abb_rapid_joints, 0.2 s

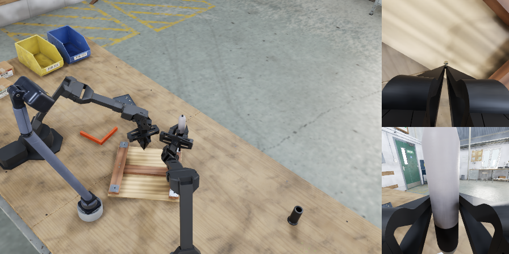R joints 53 28 98 -138 45 -34, 505 -35 188, 91 42 0, 42 -91 2, 32. L joints 49 34 77 0 70 120, 387 96 34, 0 0 -100, -95 32 0, 2. Camera -453 -778 1339, 59 43 -69, 66 -74 10
T_ROB_R: MoveAbsJ [53.2,27.9,98.4,-138.2,44.9,-33.7], vmax, fine, tool0;
T_ROB_R: g_MoveTo 31.8;
T_ROB_L: MoveAbsJ [48.7,33.9,76.8,0.1,69.5,119.7], vmax, fine, tool0;
T_ROB_L: g_MoveTo 1.8;

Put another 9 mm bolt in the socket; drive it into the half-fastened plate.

T_ROB_R: MoveAbsJ [53.2,28.0,98.4,-138.2,44.9,-33.7], vmax, fine, tool0;
T_ROB_R: g_MoveTo 21.4;
T_ROB_L: MoveAbsJ [48.7,34.6,78.0,0.1,67.4,120.1], vmax, fine, tool0;
T_ROB_L: g_MoveTo 0.0;
